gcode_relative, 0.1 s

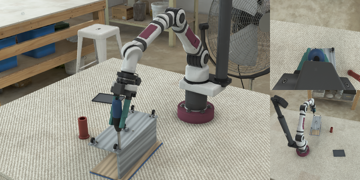R 582 24 232, 43 3 -90, 5 -100 -1, 32. Camera 1475 824 887, -71 -57 -41, -61 79 -3

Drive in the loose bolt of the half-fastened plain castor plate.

G91 G1 X0.0 Y0.0 Z0.0 A0.0 B0.0 C0.0 S0.3
